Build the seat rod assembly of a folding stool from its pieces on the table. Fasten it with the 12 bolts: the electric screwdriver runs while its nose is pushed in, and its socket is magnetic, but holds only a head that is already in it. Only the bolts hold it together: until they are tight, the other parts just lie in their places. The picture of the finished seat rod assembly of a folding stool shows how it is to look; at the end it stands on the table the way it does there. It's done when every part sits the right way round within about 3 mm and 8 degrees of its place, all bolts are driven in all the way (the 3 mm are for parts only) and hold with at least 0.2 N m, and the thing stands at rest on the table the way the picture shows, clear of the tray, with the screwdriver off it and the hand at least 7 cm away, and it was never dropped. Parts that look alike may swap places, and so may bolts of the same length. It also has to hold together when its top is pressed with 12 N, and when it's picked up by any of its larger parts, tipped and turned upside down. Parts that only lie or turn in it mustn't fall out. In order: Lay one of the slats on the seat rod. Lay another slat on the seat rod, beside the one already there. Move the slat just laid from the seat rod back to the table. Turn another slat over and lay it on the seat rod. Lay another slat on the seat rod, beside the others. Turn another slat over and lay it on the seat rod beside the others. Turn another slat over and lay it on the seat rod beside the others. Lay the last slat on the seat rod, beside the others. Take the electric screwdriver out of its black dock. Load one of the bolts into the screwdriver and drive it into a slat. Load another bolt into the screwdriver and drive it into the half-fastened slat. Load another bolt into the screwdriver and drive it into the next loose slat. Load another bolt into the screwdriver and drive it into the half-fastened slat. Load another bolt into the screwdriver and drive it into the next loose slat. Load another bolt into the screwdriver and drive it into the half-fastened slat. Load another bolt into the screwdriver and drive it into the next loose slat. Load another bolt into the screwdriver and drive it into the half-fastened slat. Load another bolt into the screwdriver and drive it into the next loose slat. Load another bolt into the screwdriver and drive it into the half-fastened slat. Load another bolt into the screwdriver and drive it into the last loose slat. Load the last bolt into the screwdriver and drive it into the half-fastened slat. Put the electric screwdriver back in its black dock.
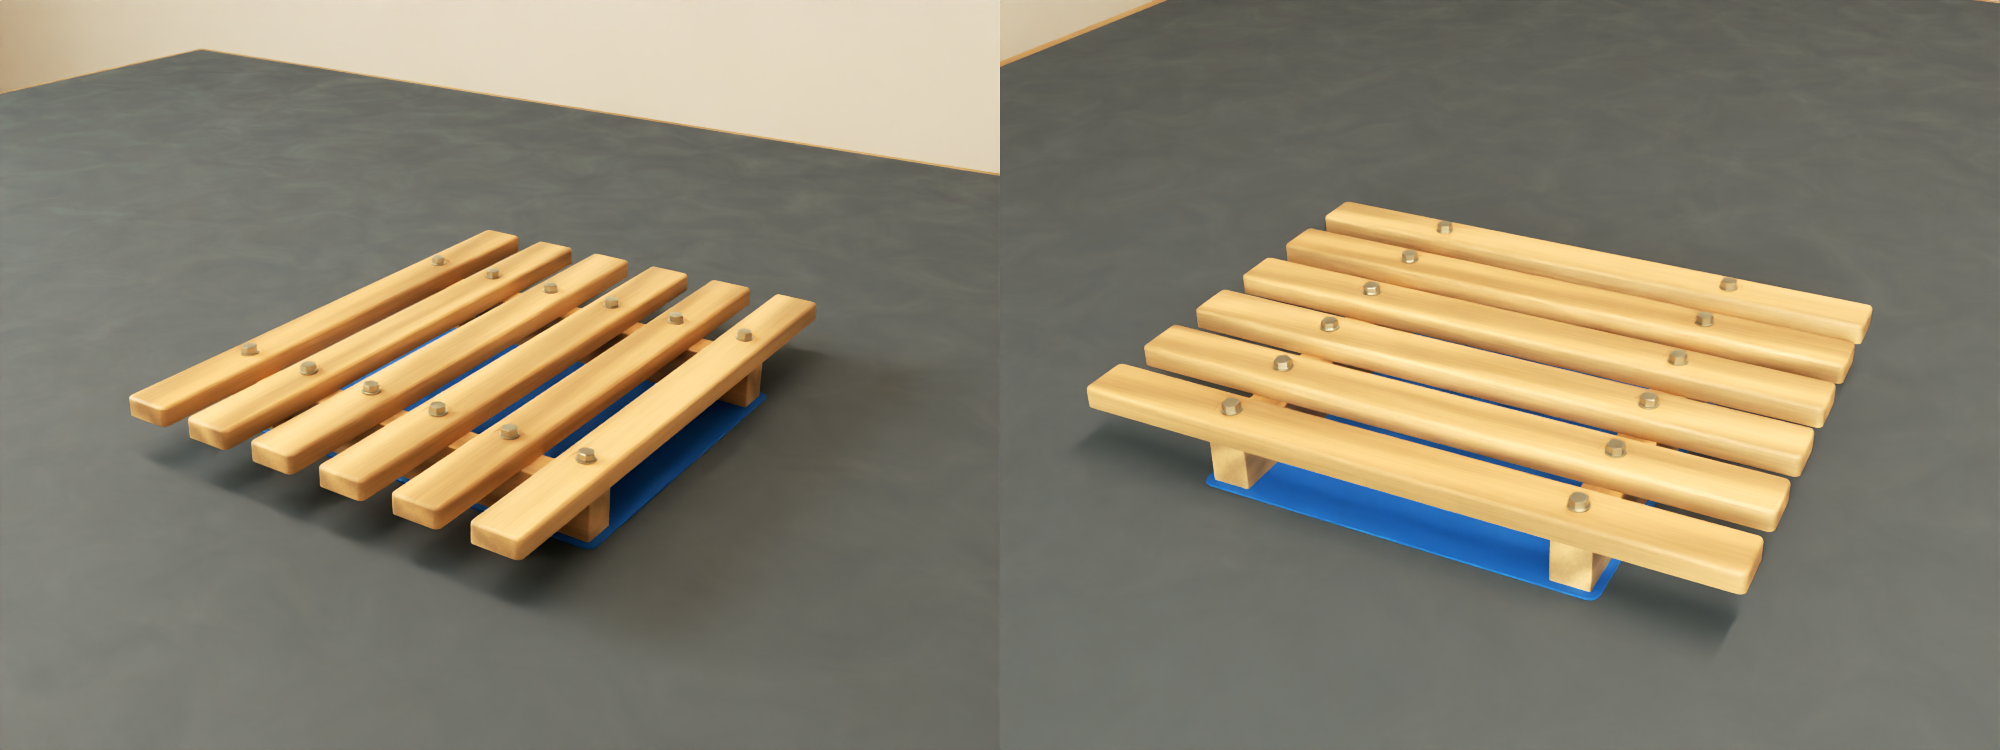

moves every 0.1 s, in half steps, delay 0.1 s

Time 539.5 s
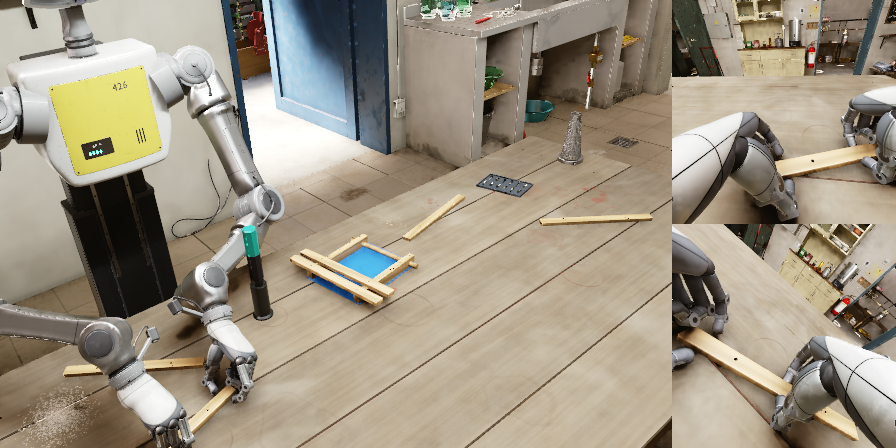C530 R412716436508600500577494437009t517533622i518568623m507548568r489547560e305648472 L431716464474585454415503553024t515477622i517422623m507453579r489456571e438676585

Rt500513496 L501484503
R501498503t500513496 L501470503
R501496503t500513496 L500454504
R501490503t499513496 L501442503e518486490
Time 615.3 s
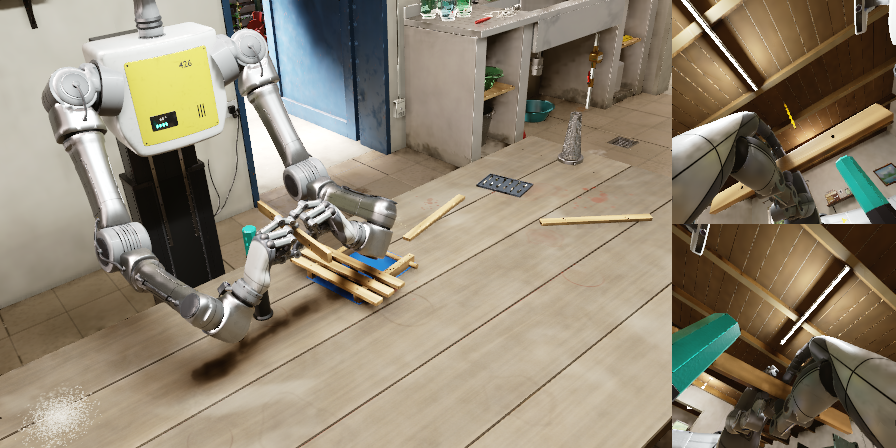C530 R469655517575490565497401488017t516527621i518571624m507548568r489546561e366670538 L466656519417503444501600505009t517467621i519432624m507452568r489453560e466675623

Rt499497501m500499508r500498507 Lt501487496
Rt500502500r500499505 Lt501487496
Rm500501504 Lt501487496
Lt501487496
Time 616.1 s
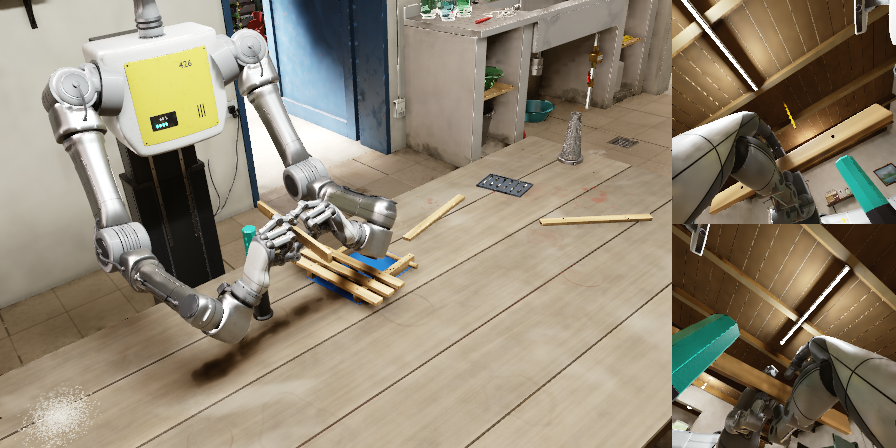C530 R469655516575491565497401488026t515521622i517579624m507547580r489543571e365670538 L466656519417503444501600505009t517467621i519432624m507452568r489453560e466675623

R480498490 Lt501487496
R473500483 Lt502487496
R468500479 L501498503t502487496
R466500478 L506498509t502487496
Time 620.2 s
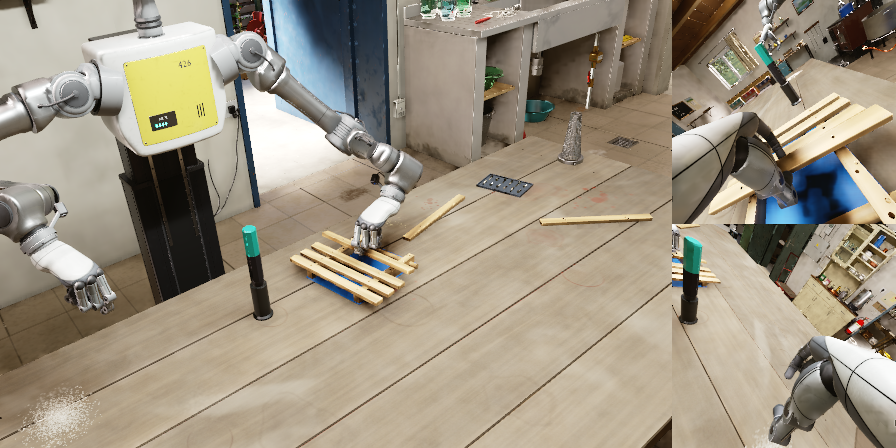C530 R373666475505600503589497454026t515521622i517579624m507547580r489543571e270605523 L507706569486598485565521573009t517467621i519432624m507452568r489453560e495666676

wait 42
Lt503487496
hold
Lt503487496
Lt503487496
Lt503487496
Lt503487496
Lt503487496
Lt503487496
Lt503487496
Lt503487496
Lt503487496
Lt503487496
Lt503487496
Lt503487496
Lt503487496
Lt503487496
Lt503487496
Lt503487496
Lt503487496
Lt503487496
Lt503487496
Lt503487496
Lt503487496
Lt503487496
Lt503487496
hold
Lt504487496
Lt504487496
Lt504487496
Lt504487496
Lt504487496
Lt504487496
Lt504487496
Lt504487496
Lt504487496
Lt504487496
Lt504487496
Lt504487496
Lt504487496
Lt504487496
L499500502t504487496
L499506502500498500500t504487496
L499510502501496503500t504487496
L499510502t504487496
L499508502t504487496
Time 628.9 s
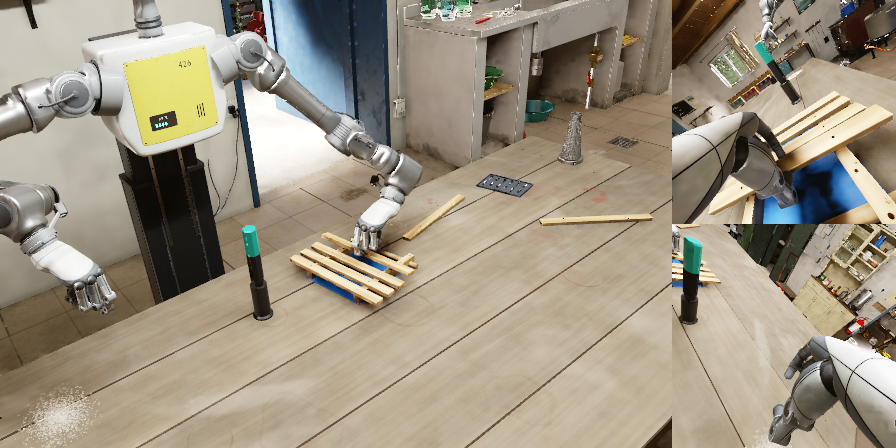C530 R373666475505600503589497454026t515521622i517579624m507547580r489543571e270605522 L506707569485598485564521574009t517467621i519432624m507452568r489453560e495666676

L501506503t504487496
L501504503t504487496
L502502501t504487496
Lt504487496
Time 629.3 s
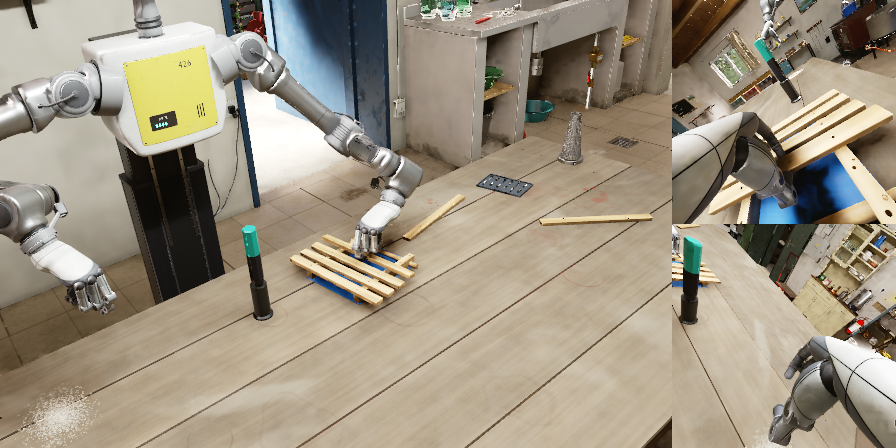C530 R373666475505600503589497454026t515521622i517579624m507547580r489543571e270605522 L506709569485598485564521574009t517467621i519432624m507452568r489453560e494667676

L499500502t504487496
L499500502t504487496
Lt504487496
Lt504487496
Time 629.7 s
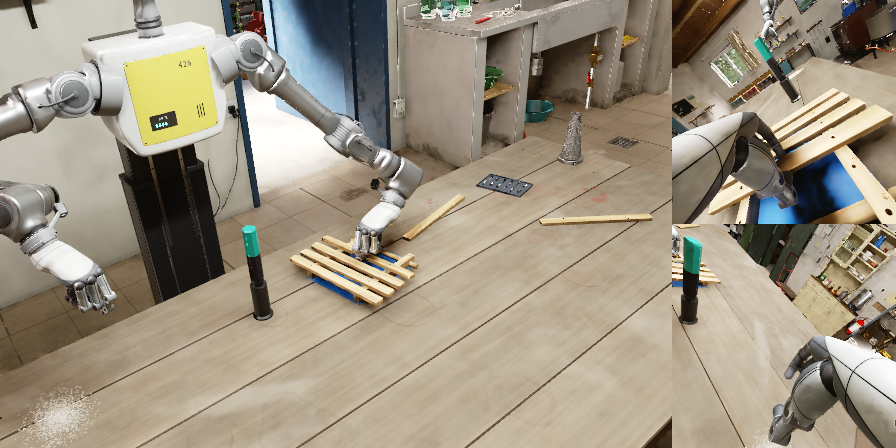C530 R373666475505600503589497454026t515521622i517579624m507547580r489543571e270605522 L507710569485598485564521574009t517467621i519432624m507452568r489453560e494667675

Lt504487496
Lt504487496
Lt504487496
Lt504487496
Lt504487496
Lt504487496
Lt504487496
Lt504487496
Lt504487496
Lt504487496
Lt504487496
Lt504487496
Lt504487496
Lt504487496
Lt504487496
Lt504487496
Lt504487496
Lt504487496
Lt504487496
Lt504487496
Lt504487496
Lt504487496
Lt504487496
Lt504487496i501513495
Lt504487496
Lt504487496i502513495
Lt504487496
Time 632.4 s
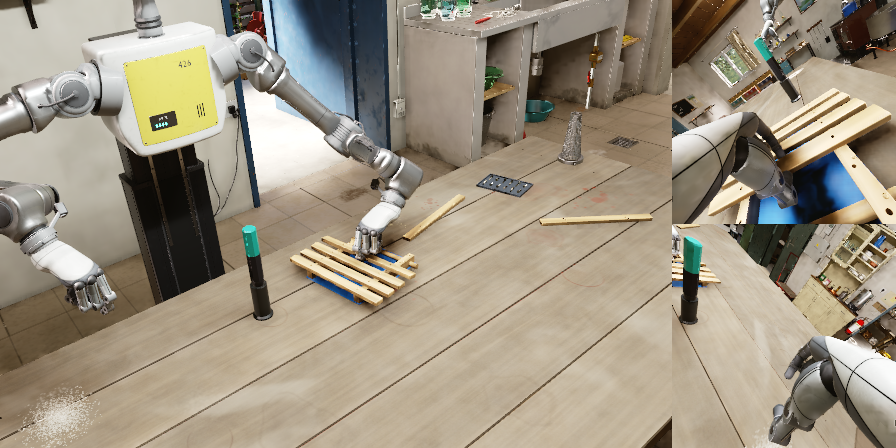C530 R373666475505600503589497454026t515521622i517579624m507547580r489543571e270605522 L507710569485598485564521574009t517467621i518432624m507452568r489453560e494667675

Lt504487496
Lt504487496
Lt504487496
Lt504487496
Lt504487496
Lt504487496
Lt504487496
Lt504487496
Lt504487496
Lt504487496
Lt504487496
Lt504487496
Lt504487496
Lt504487496
Lt504487496
Lt504487496
Lt504487496
Lt504487496
Lt504487496
Lt504487496
Lt504487496
Lt504487496
Lt504487496
Lt504487496
Lt504487496
Lt504487496
Lt504487496
Lt504487496
Lt504487496
Lt503487496i502514494
Lt503487496
Lt503487496
Lt503487496
Lt503487496
Lt503487496
Lt503487496
Lt503487496
Lt503487496
Lt503487496
Lt503487496
Lt503487496
Lt503487496
Lt503487496
Lt503487496
Lt503487496
Lt503487496
Lt503487496
Lt503487496
Lt503487496
Lt503487496
Lt503487496
Lt503487496
Lt503487496
Lt503487496
Lt503487496
Lt503487496
Lt503487496
L499496502t503487496
L499494502t503487496
L501494503t503487496
Lt503487496
Lt503487496
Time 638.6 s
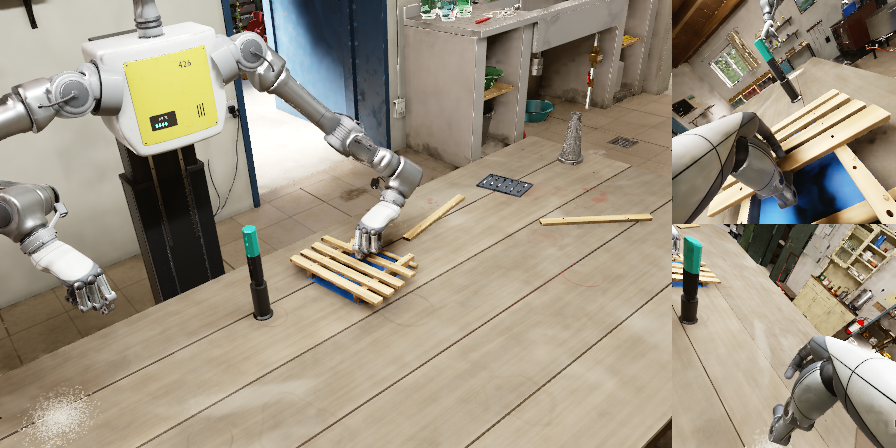C530 R373666475505600503589497454026t515521622i517579624m507547580r489543571e270605522 L506709569485598485564521574009t517467621i518432624m507452568r489453560e494667675

Lt503487496
Lt503487496
L501500503
L501502503
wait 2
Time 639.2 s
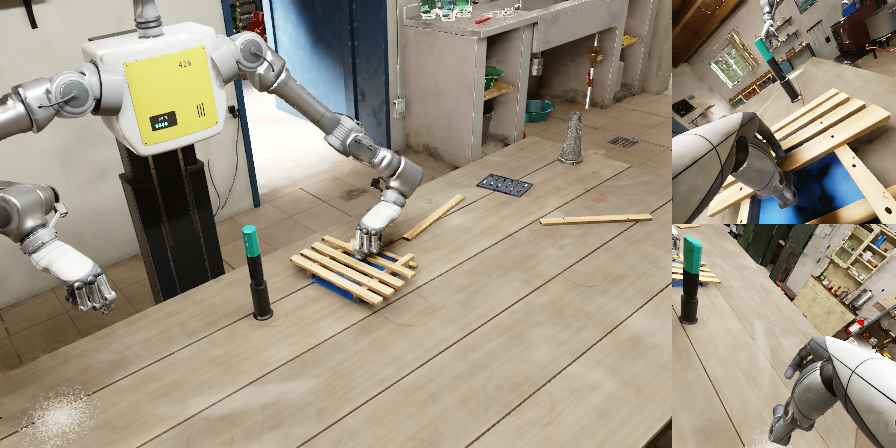C530 R373666475505600503589497454026t515521622i517579624m507547580r489543571e270605522 L507709569485598485564521574009t517467621i518432624m507452568r489453560e494667675

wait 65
Lt502487497
hold
Lt502487496
Lt502487496
Lt502487496
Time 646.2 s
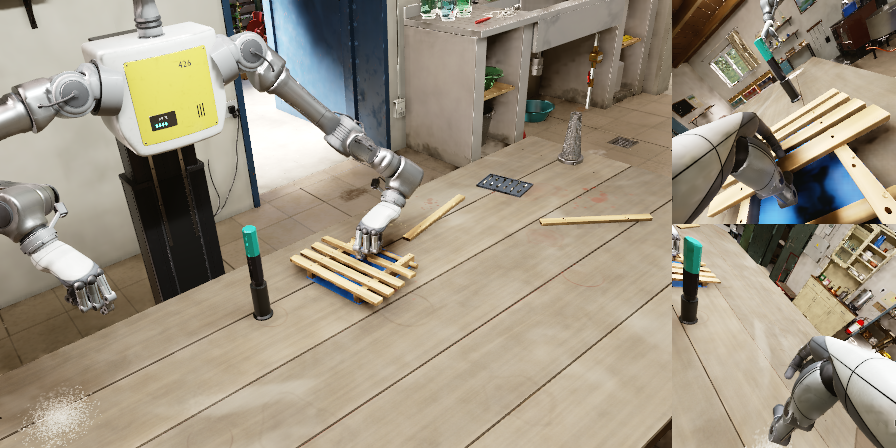C530 R373666475505600503589497454026t515521622i517579624m507547580r489543571e270605522 L507709569485598485564521574009t517467622i518432624m507452568r489453560e494667675

Lt502487496
Lt502487496
Lt502487496
Lt502487496
Lt502487496
Lt502487496
Lt502487496
Lt502487496
Lt502487496
Lt502487496
Lt502487496
Lt502487496
Lt502487496
Lt502487496
Lt502487496
Lt502487496
Lt501487496
Lt501487496
Lt501487496
Lt501487496
L500496500t501487496
L500494500500502500500t501487496
L497496501t501487496
L497498501499502502500t501487496
